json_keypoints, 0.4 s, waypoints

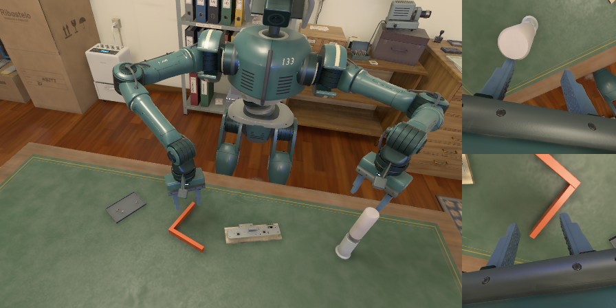R 496 -185 90, 7 5 -100, 48 -88 -1, 56. L 479 321 234, 0 -1 -100, -67 -74 1, 64. Base. Camera 996 1 796, -73 -9 -68, -17 98 6
{"right": {"points": [488.4, -190.9, 209.3, 478.3, -151.7, 90.2, 514.5, -218.3, 89.3]}, "left": {"points": [479.2, 321.9, 354.4, 450.4, 289.9, 234.6, 507.4, 352.2, 234.1]}, "base": [0.0, 0.0, 0.000]}

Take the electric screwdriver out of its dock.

{"right": {"points": [473.9, -357.7, 196.9, 463.2, -317.6, 78.1, 508.3, -378.5, 77.7]}, "left": {"points": [513.8, 329.1, 384.9, 486.5, 296.7, 264.9, 540.9, 361.3, 264.9]}, "base": [0.0, 0.1, 0.000]}
